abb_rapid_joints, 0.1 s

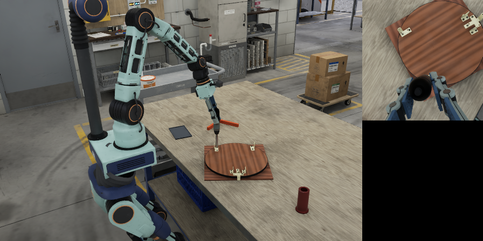R joints -25 14 -13 122 -19 35 72, 470 28 951, 22 -21 -95, -70 -71 -1, 30. Torso joints 331. Base. Camera -314 -1274 1635, 38 83 -41, 90 -44 -6
MoveAbsJ [-24.7,14.3,-13.4,122.1,-19.4,35.2,71.9], vmax, fine, tool0;
g_MoveTo 30.2;
Set_torso [330.7];
Set_base [0.0,0.0,0.0];

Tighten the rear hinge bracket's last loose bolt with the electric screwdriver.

MoveAbsJ [-24.7,14.1,-13.3,122.0,-19.3,35.6,71.8], vmax, fine, tool0;
g_MoveTo 15.2;
